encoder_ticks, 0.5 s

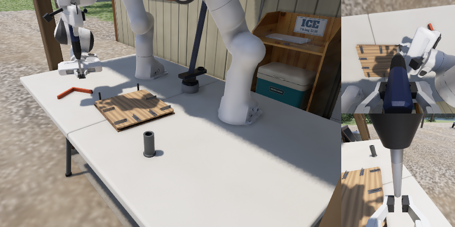R joints -48 24 53 141 101 50 -161, 547 -174 171, 36 90 -25, 93 -37 0, 12. L joints 35 33 18 68 -10 81 47, 550 -163 370, 0 0 -100, -9 -100 0, 33. Camera 945 966 587, -56 -67 -48, -77 64 0
1503,2321,2653,3651,3202,2615,214,12,2441,2419,2254,2823,1937,2964,2578,33

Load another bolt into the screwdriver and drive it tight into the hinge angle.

1492,2311,2653,3659,3195,2625,219,12,2441,2419,2254,2821,1937,2966,2578,0
